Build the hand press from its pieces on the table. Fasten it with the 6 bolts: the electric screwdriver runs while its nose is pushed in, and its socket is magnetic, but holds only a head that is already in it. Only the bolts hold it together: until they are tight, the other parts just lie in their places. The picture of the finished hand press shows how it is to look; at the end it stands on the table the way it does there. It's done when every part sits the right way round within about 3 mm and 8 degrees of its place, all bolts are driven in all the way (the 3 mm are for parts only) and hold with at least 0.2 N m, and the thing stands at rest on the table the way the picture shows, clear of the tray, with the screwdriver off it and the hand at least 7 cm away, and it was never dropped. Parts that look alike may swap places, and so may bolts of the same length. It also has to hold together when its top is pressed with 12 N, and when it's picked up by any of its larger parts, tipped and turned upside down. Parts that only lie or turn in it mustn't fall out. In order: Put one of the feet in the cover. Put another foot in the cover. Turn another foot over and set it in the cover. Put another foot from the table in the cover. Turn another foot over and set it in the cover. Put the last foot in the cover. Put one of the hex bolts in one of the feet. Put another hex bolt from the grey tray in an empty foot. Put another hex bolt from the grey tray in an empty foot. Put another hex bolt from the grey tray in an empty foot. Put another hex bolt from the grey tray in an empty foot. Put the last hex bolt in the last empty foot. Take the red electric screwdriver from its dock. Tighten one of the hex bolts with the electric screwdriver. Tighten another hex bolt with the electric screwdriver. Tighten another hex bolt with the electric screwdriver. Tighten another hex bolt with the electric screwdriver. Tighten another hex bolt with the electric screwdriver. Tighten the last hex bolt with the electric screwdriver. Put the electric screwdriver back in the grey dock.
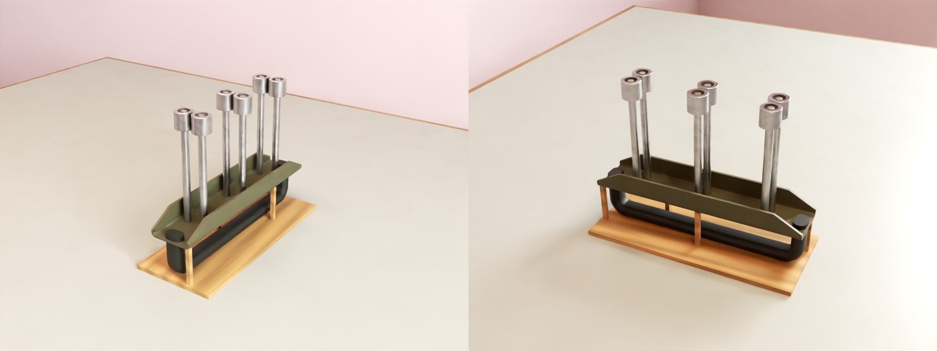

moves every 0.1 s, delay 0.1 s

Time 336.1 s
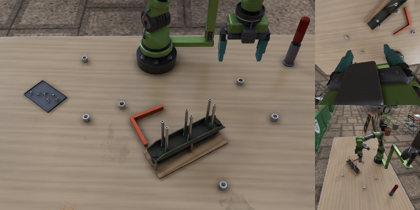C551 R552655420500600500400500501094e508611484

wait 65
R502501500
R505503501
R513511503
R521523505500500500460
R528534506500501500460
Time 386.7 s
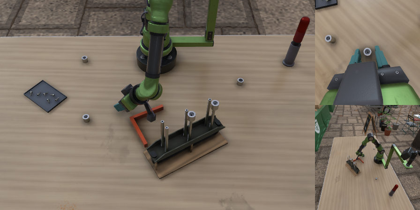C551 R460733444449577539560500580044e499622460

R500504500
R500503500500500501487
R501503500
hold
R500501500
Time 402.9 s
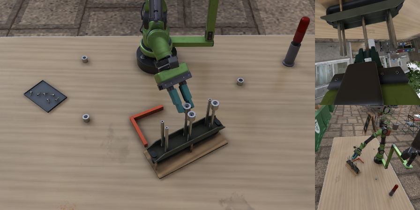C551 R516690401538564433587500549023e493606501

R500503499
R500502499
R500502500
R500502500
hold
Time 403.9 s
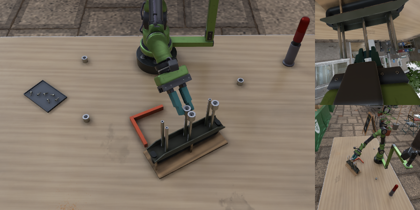C551 R516691401537564433587500549023e492606500

hold
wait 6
R500501500500500500517
hold
hold
hold
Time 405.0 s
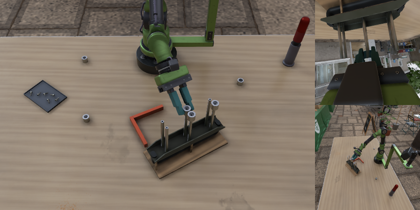C551 R516691401537564433587501549034e492606500

R500500500
hold
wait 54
R500498501
R499496501
R499493502
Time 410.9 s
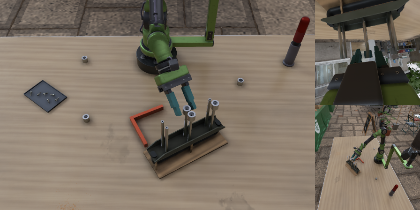C551 R516691401537564433587501549040e493606501

R498490503
R498487505
R497486506
R493486506
R488486505501500500500
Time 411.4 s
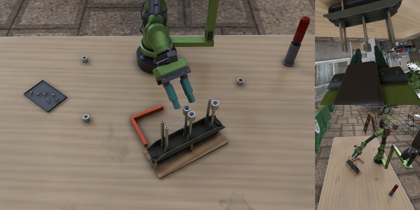C551 R514684404537564433587501549040e493606508

R473491507503500501500
R457497511505501503504
R449506514509502505500
R449515514513502507500
R451524514516503508500
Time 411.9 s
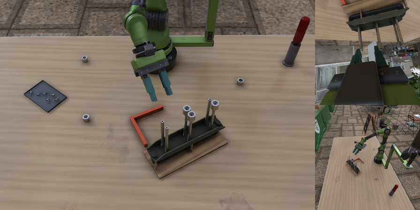C551 R492684409531575441588501547044e493606510

R454530515516503508500
R454533515516503508500
R454533515516503508500
R453532513516504508500
R453532512516503507500
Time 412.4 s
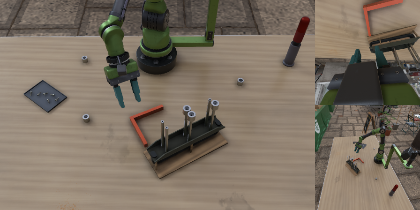C551 R467701417516592465591500541044e487607496

R453531514517503507500
R453529516517503507500
R452526517515503507500
R452522517514503506500
R456520514511502505500
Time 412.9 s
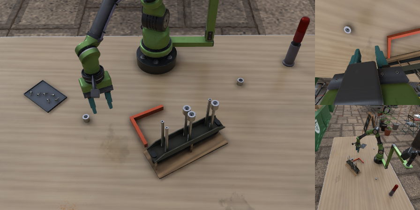C551 R441716425503600492593500536044e478613478

R462519511507501504500
R473518508504501502500
R483515505
R491510503
R496505501
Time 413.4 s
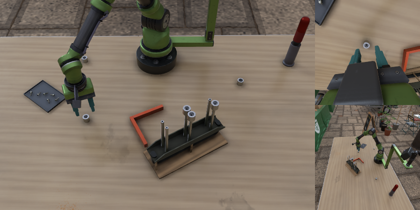C551 R428725429500600500594500535044e472618471

hold
R500500500
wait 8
R500507500
R500518500
R500522500
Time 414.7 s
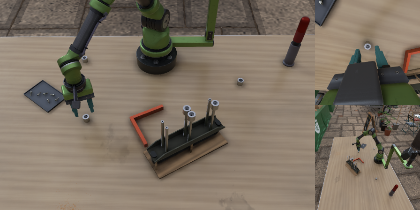C551 R428727429500600500594500535044e470619469

R500517500
R500511500
R500508500
R500506500
R500505500
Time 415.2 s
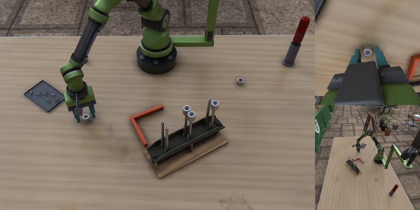C551 R428734429500600500594500535044e468622466

R500504500500500500487
R499503500
R499502500
hold
hold
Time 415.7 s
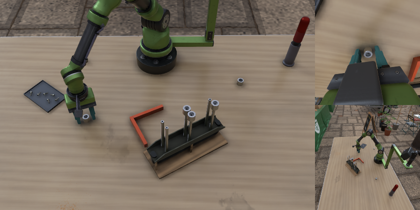C551 R428736429500600500594500535031e468623465

R500500500500500500486
hold
hold
hold
hold
R500500500500500500490
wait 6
R501497499
R502493499
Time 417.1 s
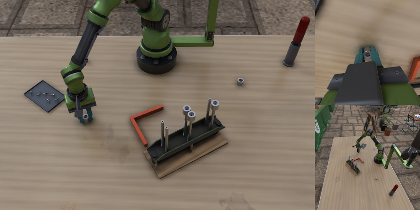C551 R428736429500600500594500535023e468623465

R508485496
R515478492e512489510
R526474485500499500500
R538474479500498500500
R543474477501498500500
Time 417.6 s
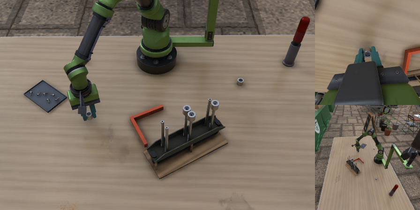C551 R437726424500600499593500536023e476617470

R542473477501497500500
R540469477500497500500
R539466478500497499500
R536464479500497499500
R535464480500497500500
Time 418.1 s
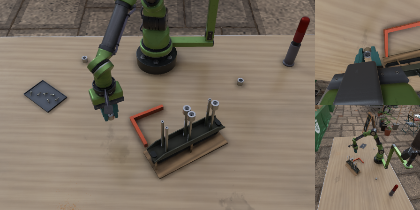C551 R459710412500600500591500541023e486613474

R533463480500497500500
R532463479500497500500
R532464479500497499500
R533466480500497500500
R534469479500497500500
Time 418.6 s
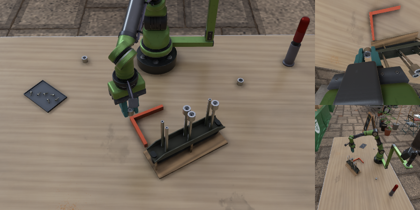C551 R476690401500600500589500546023e491613475

R536472477
R537481477500498500500
R536492479
R528502483
R518507488
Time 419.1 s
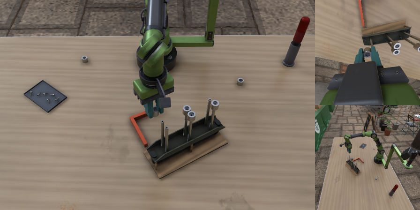C551 R495680390499600500587500549023e497617467

R510506493
R505504496
hold
hold
R500499500
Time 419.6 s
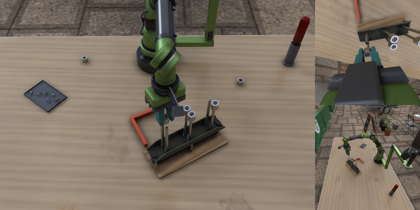C551 R499682387499600500587500549023e498619465

hold
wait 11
R501503499
R502506497
R503510496
R503512497
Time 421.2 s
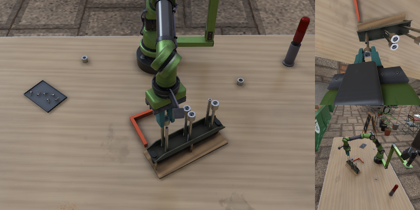C551 R500684386499600500587501549023e498620463

R503512498
R501509498
R500507499
R500505500
R500504500
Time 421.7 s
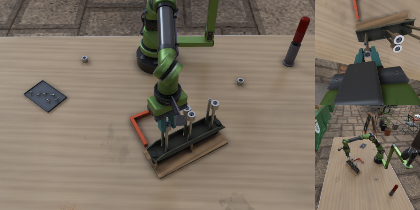C551 R501689385499600500587501549023e499620462

R499503500
R499503500
R499504500
R499504500500500500500
R499505500
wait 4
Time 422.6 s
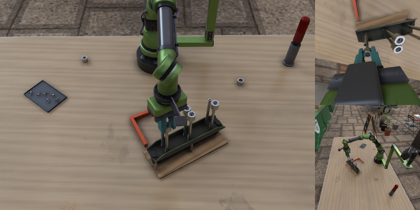C551 R501690385500600499587500549023e498620463

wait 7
R499504500
R498502500
R498501500
hold
R499501500
R499502500
R499503500
R499503500
R499502500
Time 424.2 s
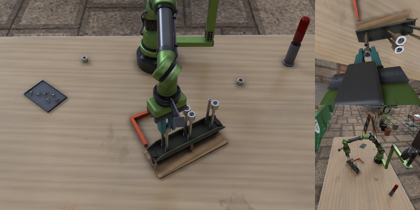C551 R500690385500600500587500549023e498620462

hold
R499503500
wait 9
R499503500500500500517
hold
hold
hold
hold
hold
hold
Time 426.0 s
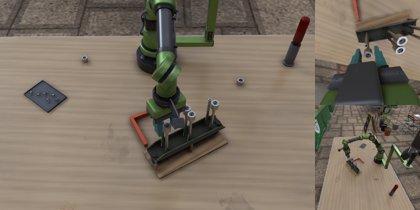C551 R500691385500600500587500549040e498621462

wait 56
R500499500
R500496501
R500493501
R500491500
R500489500
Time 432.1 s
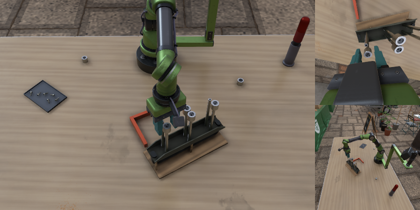C551 R500689385500600500587500549040e498620463

R500486500
R502485502
R506486507
R514485516501497501500
R524482527502493501500
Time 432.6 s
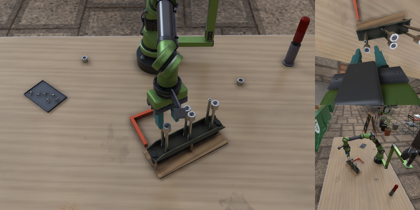C551 R502682388500600500587500549040e499618466

R531480535504489502504
R533481537505483504500
R534483537506478505500
R534485537507475506500
R533489537506473507500
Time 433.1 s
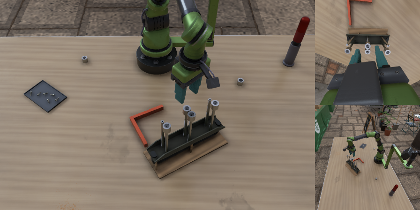C551 R518672406492600506569501572044e503612478

R532494538506472508500
R532498540505472508500
R532503539504473509500
R531509537503474509500
R531515535502474509500
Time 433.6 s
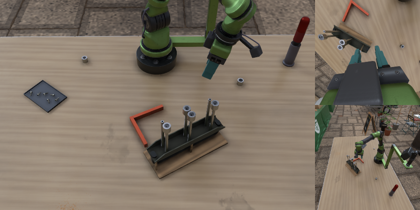C551 R536671427473596506524501597044e506610487

R531520534501473509500
R528524532501473509500
R525528530500474509500
R523532529498474508500
R522534528497473508500e512503500
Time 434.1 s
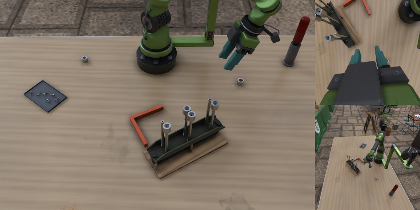C551 R551683444458590489475500597044e512610491

R522534526497473508500
R523534524496474508500
R524535524495474507500
R523536524495475506500e524513490
R524536526495478505500e527518482
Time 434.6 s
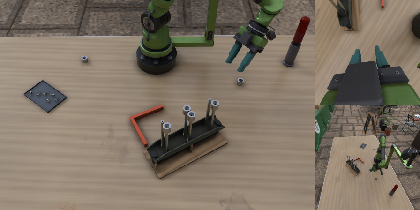C551 R563702458458581460431500573044e523615488

R524536527496483503500e531523480
R522534526497489502500e532526482
R518530521498494501500e529526484
R513524514500497500500e521523486
R507517508e513517488
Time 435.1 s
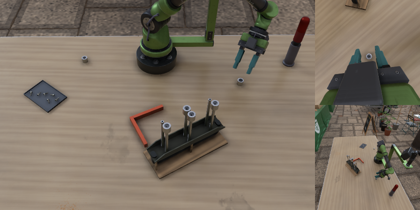C551 R574720471465576446416500555044e539628479

R503509504
R501504502e502505494
hold
hold
hold
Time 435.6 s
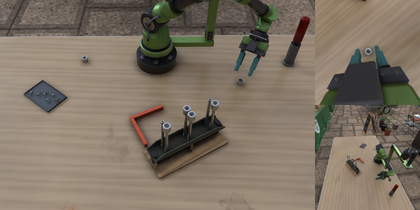C551 R575723473465577446416500554044e541631477

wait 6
R500502500
R499512500
R498521500
R499521500
R500515500
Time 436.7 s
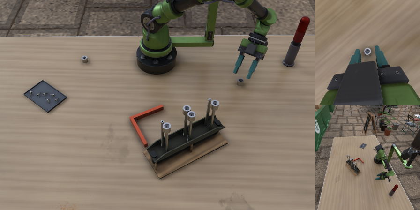C551 R575729473465577446416500554044e544635475

R501510499
R501507498
R501505498
R500505499500500500487
hold
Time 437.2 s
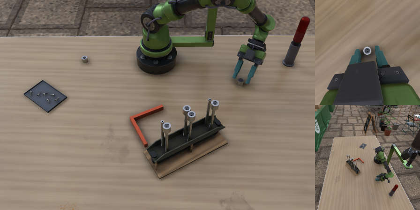C551 R575734472465577446416500554044e545637475

R500502500
R500501500
R500501500500500500478
R500500500
hold
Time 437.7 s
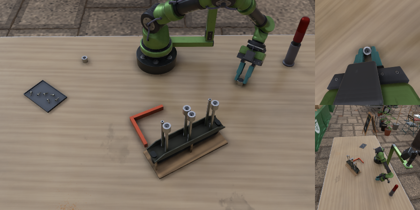C551 R575735472465577446416500554023e546637475

hold
hold
R500500500500500500490
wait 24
R500498500
R500495500
R501491499503499497500
R501489498509499493500e476487484
R500491498517499489500
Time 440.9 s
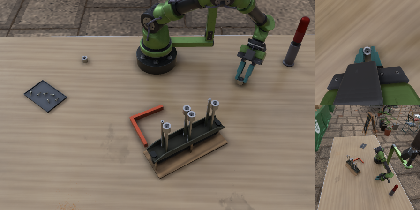C551 R575732472468580449416501554023e541634472

R500495497522499487500
R500498497524498485500
R500499497524498485500
R499500497526498485500e449508464
R500500496528498484500
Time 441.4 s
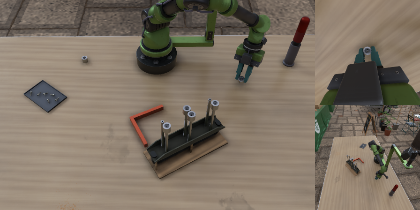C551 R575730470494599491414500551023e516631455

R500501495530498482500
R501501494533498481500e439552455
R501501493535497480500
R500501493534497481500
R500502495530498484500
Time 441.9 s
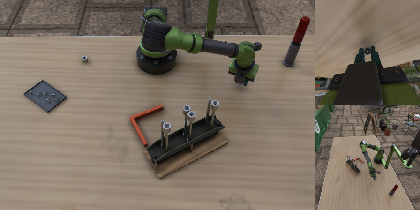C551 R575730467524587544412500547023e486659434

R500504496524498487500e477559490
R499506497515498492500
R499506498506499497500
R499506499
R499505500
